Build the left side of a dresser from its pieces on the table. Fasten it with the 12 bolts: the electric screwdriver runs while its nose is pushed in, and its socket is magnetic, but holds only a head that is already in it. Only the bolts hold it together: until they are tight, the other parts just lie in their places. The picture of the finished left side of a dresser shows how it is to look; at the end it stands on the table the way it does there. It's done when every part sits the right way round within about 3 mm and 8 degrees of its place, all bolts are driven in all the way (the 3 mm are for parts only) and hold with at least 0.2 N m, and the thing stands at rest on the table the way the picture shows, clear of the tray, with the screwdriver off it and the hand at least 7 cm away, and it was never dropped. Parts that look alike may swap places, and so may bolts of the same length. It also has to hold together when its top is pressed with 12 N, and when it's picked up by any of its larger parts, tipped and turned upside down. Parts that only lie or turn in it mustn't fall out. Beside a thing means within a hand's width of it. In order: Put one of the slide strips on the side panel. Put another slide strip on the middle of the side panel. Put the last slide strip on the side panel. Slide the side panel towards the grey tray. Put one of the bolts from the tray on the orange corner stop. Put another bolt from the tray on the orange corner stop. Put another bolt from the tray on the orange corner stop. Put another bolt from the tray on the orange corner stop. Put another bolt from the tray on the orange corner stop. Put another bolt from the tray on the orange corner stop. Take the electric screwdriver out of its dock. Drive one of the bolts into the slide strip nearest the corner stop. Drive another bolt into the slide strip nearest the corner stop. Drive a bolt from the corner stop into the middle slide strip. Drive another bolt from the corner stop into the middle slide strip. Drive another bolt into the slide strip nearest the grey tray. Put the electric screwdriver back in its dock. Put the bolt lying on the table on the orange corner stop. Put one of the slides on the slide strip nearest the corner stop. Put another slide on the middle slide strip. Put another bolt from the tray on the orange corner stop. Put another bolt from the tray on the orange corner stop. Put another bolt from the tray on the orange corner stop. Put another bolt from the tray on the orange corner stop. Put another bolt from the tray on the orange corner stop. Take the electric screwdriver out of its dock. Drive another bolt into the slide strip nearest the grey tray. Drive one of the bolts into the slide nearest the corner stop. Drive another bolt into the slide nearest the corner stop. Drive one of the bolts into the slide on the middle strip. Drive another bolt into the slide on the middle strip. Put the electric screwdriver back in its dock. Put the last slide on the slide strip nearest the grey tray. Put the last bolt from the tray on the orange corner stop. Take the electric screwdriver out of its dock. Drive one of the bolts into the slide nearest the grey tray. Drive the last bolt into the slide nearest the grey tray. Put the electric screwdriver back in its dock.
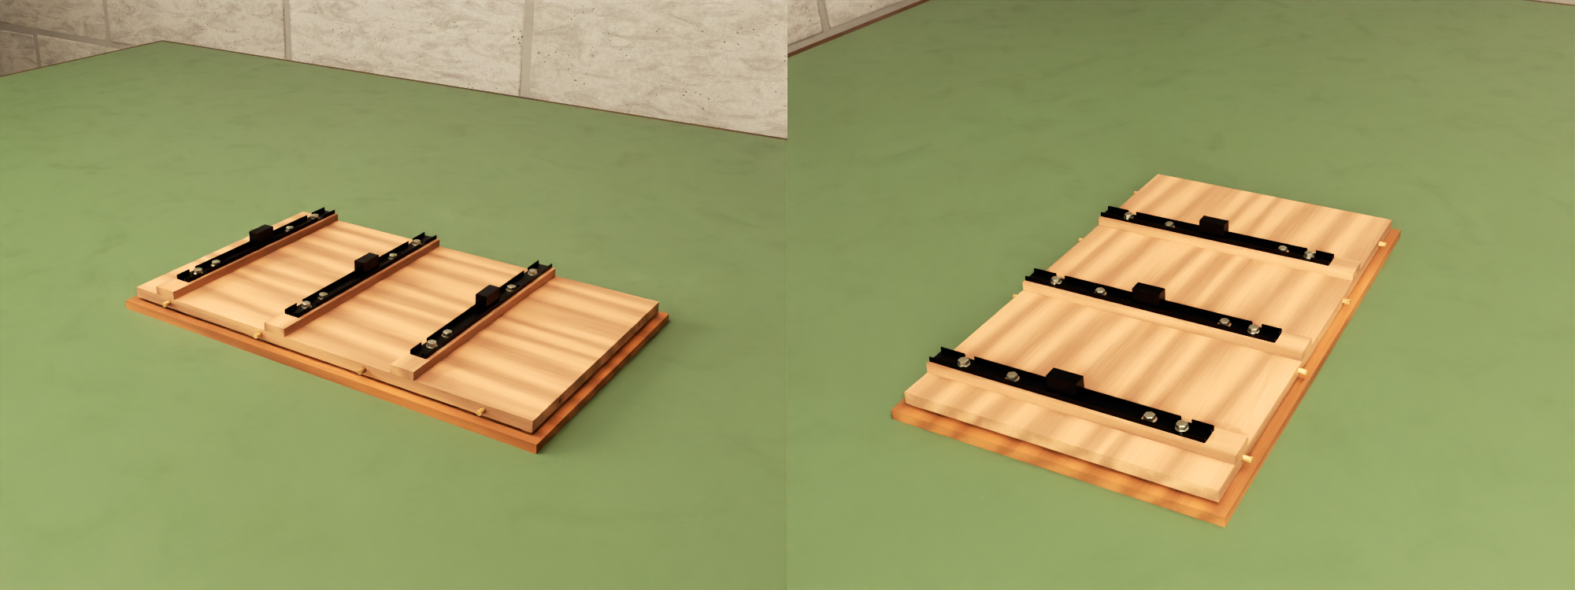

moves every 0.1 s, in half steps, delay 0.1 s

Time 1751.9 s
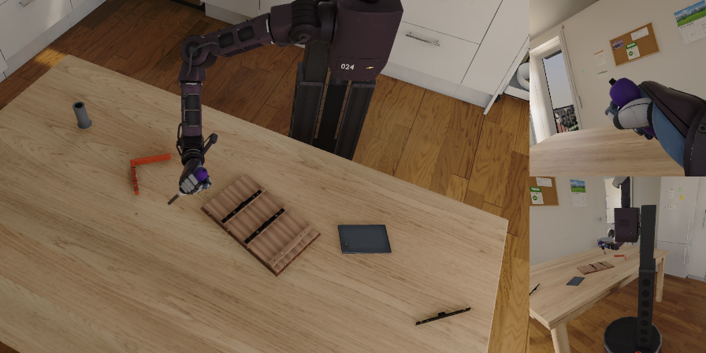C552 R478761436560532427450445434000t530551588i516530565m504529564r493525561l482524558e467714526

R506568579516466553500
R498568580514466551500
R492566580514468549500
R486566577514470547500
R482564575515472545500
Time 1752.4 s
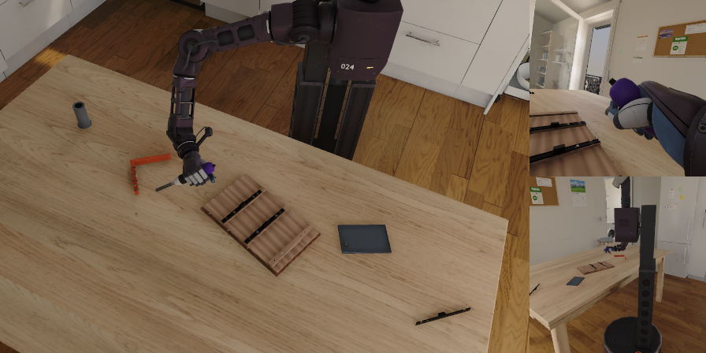C552 R478778456557565449494442419000t530551588i516530565m504529564r493525561l482524558e466710527

R480562575513472543500r499509477
R477554570513474539500l500509479
R473548562511478535500
R472540552510482531500
R475536542508486525500
